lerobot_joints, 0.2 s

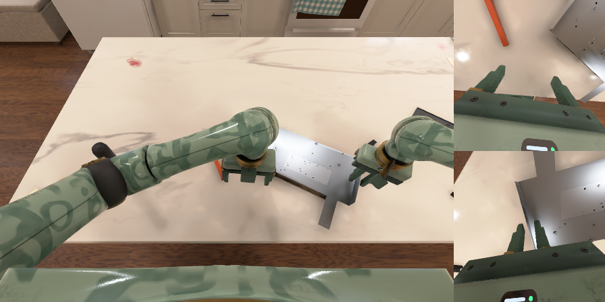R joints 44 71 -65 110 91 -82 91, 381 -373 56, 2 3 -100, 48 88 4, 21. L joints 51 2 -71 96 93 -133 122, 365 -52 95, 0 -2 -100, -10 -99 2, 95. Torso joints 340. Base. Head 0 58. Camera 134 -1 601, 53 0 -85, 0 -100 0
{"right_j1.pos": 44.5, "right_j2.pos": 71.0, "right_j3.pos": -65.3, "right_j4.pos": 109.5, "right_j5.pos": 90.7, "right_j6.pos": -82.3, "right_j7.pos": 91.0, "right_grip.pos": 19, "left_j1.pos": 51.2, "left_j2.pos": 2.1, "left_j3.pos": -70.5, "left_j4.pos": 95.9, "left_j5.pos": 93.1, "left_j6.pos": -132.8, "left_j7.pos": 121.6, "left_grip.pos": 86, "t1.pos": 339.5, "forward.pos": 0.0, "left.pos": 0.0, "turn_left.pos": 0.0, "pan.pos": 0.1, "tilt.pos": 57.9}

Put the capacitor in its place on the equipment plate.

{"right_j1.pos": 46.4, "right_j2.pos": 72.7, "right_j3.pos": -64.5, "right_j4.pos": 112.1, "right_j5.pos": 93.7, "right_j6.pos": -85.3, "right_j7.pos": 92.6, "right_grip.pos": 19, "left_j1.pos": 47.9, "left_j2.pos": 10.1, "left_j3.pos": -68.2, "left_j4.pos": 106.9, "left_j5.pos": 94.2, "left_j6.pos": -132.5, "left_j7.pos": 114.4, "left_grip.pos": 82, "t1.pos": 339.3, "forward.pos": 0.0, "left.pos": 0.0, "turn_left.pos": 0.0, "pan.pos": 0.1, "tilt.pos": 57.9}
